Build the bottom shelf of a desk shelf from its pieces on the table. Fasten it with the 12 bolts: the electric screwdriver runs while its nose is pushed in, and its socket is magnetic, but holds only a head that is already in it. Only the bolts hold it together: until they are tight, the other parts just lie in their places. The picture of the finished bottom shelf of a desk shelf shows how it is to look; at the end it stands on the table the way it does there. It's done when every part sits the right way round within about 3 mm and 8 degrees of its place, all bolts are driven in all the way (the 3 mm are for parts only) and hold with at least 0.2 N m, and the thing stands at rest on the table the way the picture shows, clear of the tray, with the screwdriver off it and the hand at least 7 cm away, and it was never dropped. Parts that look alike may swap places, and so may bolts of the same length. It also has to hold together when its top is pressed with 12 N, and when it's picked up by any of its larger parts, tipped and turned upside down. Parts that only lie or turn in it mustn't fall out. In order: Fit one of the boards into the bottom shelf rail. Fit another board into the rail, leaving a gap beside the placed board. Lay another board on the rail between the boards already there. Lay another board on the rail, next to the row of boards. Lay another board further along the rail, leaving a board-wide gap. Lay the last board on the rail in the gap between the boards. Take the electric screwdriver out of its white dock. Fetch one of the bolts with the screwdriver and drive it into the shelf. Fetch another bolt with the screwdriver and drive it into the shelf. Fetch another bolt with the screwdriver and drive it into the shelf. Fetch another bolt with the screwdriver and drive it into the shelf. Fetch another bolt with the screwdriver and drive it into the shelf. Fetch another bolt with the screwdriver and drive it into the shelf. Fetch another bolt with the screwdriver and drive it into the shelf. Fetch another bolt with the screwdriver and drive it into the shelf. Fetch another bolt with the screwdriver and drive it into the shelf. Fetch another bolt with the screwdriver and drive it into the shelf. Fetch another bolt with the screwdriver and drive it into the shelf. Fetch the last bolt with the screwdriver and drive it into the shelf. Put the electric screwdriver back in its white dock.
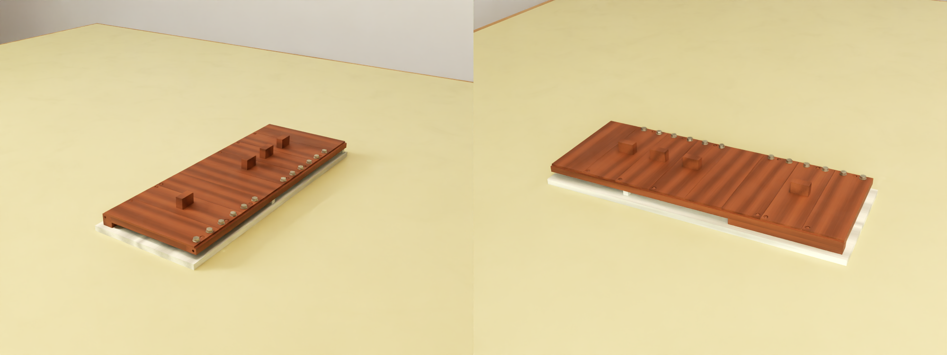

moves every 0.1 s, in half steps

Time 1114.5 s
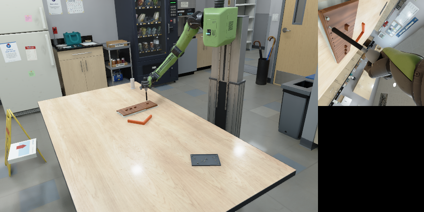C523 R452649713407504463538502407000t535563603i519537569m505536569r491532563e537591757

R503500500
R501500502
R500500503
Ri501507489
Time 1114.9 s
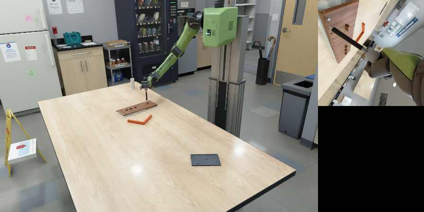C523 R452650713407504463537502407000t535563603i519537569m505536569r491532563e537591757

R497500500m501510488
R499500498r500511491
R502500499
R502502499500500500500
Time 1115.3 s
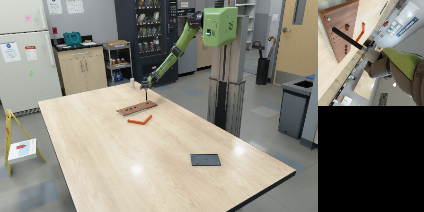C523 R452650713407504463537502407000t535563603i520537569m506536569r491532563e537591757

hold
R500500500
Ri501507489m500510489
Rr499511491
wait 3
Rm499510489r498511491
hold
hold
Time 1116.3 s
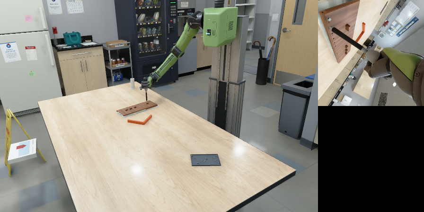C523 R452650713407504463537502407000t535563603i520537569m506536569r491532563e537591757

hold
Ri502507488
hold
hold
Rm500510489
hold
Rr499511491
hold
hold
hold
Ri501507489
hold
hold
Rm501510489r500511491
hold
hold
hold
Rm500510489
Rr499511491
hold
Ri500507489
Rm499510489r498511491
hold
hold
hold
hold
hold
Ri501507489
hold
hold
hold
hold
Ri502507489m501510489
Rr500511491
hold
hold
hold
hold
hold
Rm499510489
Rr498511491
Ri501507488
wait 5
Ri500508489
hold
Rm500510489r499511491
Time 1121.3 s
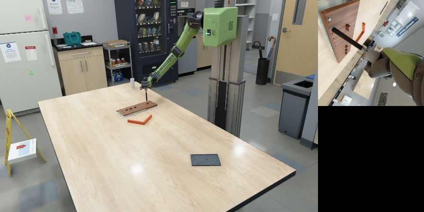C523 R452650713407504463537502407000t535563603i520537569m505536569r490532563e537591757

hold
hold
Ri501507488
hold
Rm501510489r500511491
hold
Ri502507489
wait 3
Rm500510489r499511491
hold
hold
R500502500502502499500i501507488m499510489r498511491
hold
R500502500
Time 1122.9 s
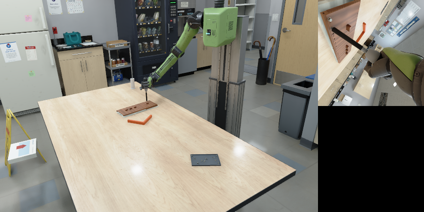C523 R452650713407504464536503407000t535563603i520537569m505536569r491532563e537592757

R502502499
R503502498
hold
R502500499
R500500500
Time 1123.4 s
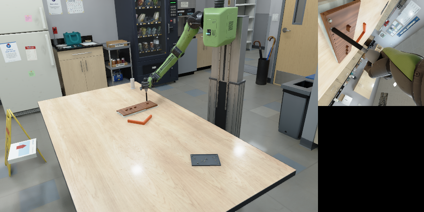C523 R452651713407504464536503407000t535563603i520537569m505536569r490532563e537592756

R494500502499502498500
R492498503i501508489
hold
R503498500
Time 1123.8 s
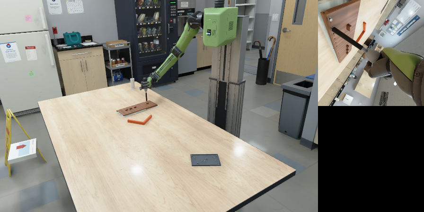C523 R451651714407505465535502406000t535563603i520537569m505536569r490532563e536592756

R510500503500498500500
R510498503r500511491
Rm501510488
R500500497i501507488
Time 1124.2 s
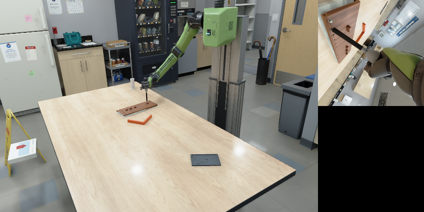C523 R453651714407504464537502407000t535563603i520537569m506536569r491532563e537592756

R495502491502504499500
R494502492
R496502495
R500500500r499511491
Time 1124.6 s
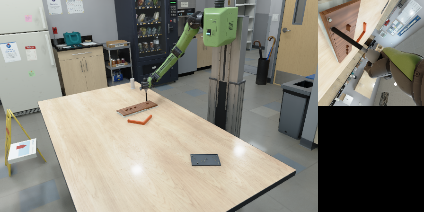C523 R452651713406505465535503406000t535563603i520537569m506536568r491532563e537592756

R502500503m500510489
R502500503498500501500
hold
hold
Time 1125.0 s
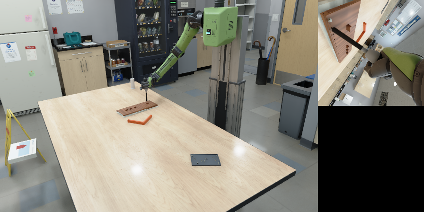C523 R452651713406504465535503406000t535563603i520537569m506536569r491532563e537592756

hold
hold
Rr498511491
Rm499510489
hold
hold
hold
Rm500510489
Rr499511491
hold
hold
hold
hold
Rr500511491
Rm501510489
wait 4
Rm500510489
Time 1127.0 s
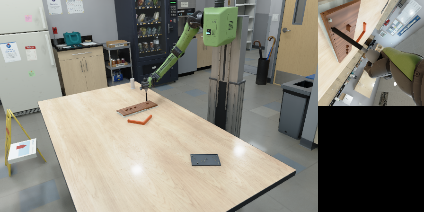C523 R452651713406504465535503406000t535563603i520537569m506536569r491532563e537592756

hold
Rr499511491
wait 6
Rm499510489r498511491
Ri501508489
hold
hold
Rm500510489
hold
Rr499511491
hold
hold
hold
Rr500511491
Rm501510489
hold
hold
hold
Rm500510489
hold
Rr499511491
hold
hold
Ri502507488
hold
hold
hold
Rr498511491
Rm499510489
Ri501507488
hold
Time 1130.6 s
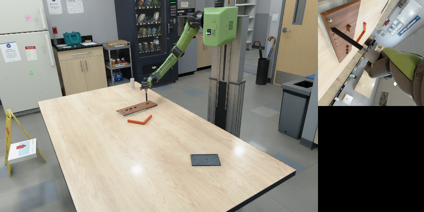C523 R452651713406504465535503406000t535563603i520537569m506536569r491532563e537592756

hold
Rm500510489
hold
Rr499511491
hold
hold
hold
hold
Rr500511491
hold
Rm501510489
Ri501507489
hold
hold
Rm500510489
Rr499511491
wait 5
Ri500507488r498511491
Rm499510489
hold
hold
hold
hold
